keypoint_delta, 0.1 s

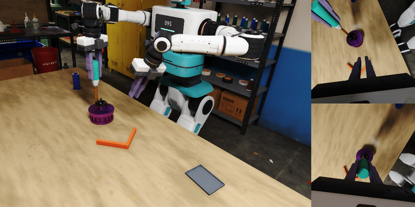R -241 355 933, 0 100 0, 53 0 85, 35. L -64 396 846, -38 90 23, 80 19 57, 15. Base. Camera 1337, 3 46 89, 100 -6 0

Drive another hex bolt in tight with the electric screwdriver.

R500507500505500508495500492 L499501500 B500500500
